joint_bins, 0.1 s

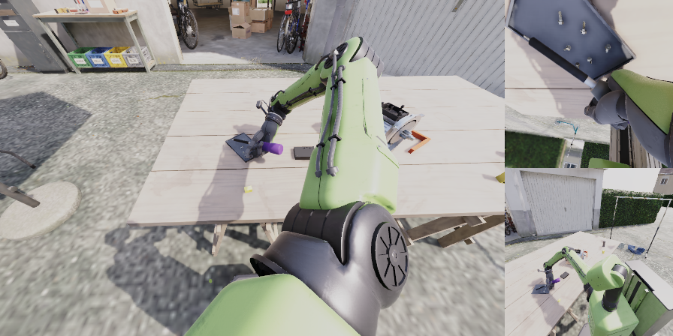R joints -51 116 76 87 -126, 394 -355 72, -2 99 12, -22 11 -97, 0, tips 19 61 119, 15 66 125, 6 41 74, -10 36 68. Torso joints 483. Base. Head -48 50. Camera 102 -58 474, 43 -48 -77, -74 -67 0

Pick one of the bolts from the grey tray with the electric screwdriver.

129 128 128 128 130 0 128 128 128 128 128 128 128 128 128 128 128 128 128 128 128 128 128 128
